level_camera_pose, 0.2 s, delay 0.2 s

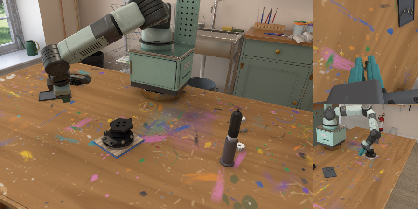R -334 429 846, -13 84 53, -24 -55 80, 11. Camera 545, 2 47 88, 100 -3 0
R417607461487584553476445580011

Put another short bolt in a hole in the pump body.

R428604449493586551449453572000
